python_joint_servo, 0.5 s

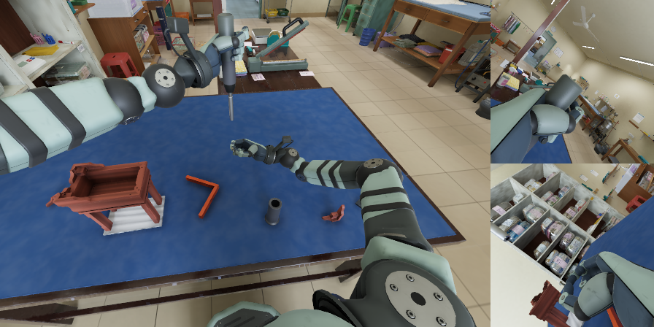R joints 76 51 63 76 -56 -41 23, 542 -161 934, -27 92 29, 96 29 -3, 0, tips 15 33 90, 16 43 92, 6 37 57, -8 35 50. L joints 130 4 55 79 -24 8 45, 530 -218 1230, -24 -97 8, -97 23 -5, 0, tips 30 -55 86, 16 -30 59, 5 -30 58, -7 -27 53. Torso joints 628. Base. Head -23 48. Camera 128 -32 1359, 62 -26 -75, -38 -92 0
right.servo_j([1.319, 0.897, 1.099, 1.323, -0.975, -0.713, 0.395])
right.gripper.move(0.000)
right.move_thumb(0.015, 0.033, 0.090)
right.move_index(0.016, 0.043, 0.092)
right.move_middle(0.006, 0.037, 0.057)
right.move_ring(-0.008, 0.035, 0.050)
left.servo_j([2.274, 0.076, 0.955, 1.380, -0.412, 0.132, 0.791])
left.gripper.move(0.000)
left.move_thumb(0.030, -0.055, 0.086)
left.move_index(0.016, -0.030, 0.059)
left.move_middle(0.005, -0.030, 0.058)
left.move_ring(-0.007, -0.027, 0.053)
torso.move(0.628)
base.move(0.000, 0.000, 0.000)
head.move(-0.394, 0.837)

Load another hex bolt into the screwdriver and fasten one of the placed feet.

right.servo_j([1.363, 0.989, 1.044, 1.639, -1.015, -0.293, 0.203])
right.move_thumb(0.015, 0.036, 0.089)
right.move_index(0.016, 0.041, 0.090)
left.servo_j([2.275, 0.076, 0.953, 1.380, -0.412, 0.129, 0.790])
left.move_thumb(0.028, -0.058, 0.083)
left.move_index(0.019, -0.037, 0.046)
left.move_middle(0.005, -0.039, 0.047)
left.move_ring(-0.008, -0.038, 0.044)
torso.move(0.629)
head.move(-0.392, 0.837)
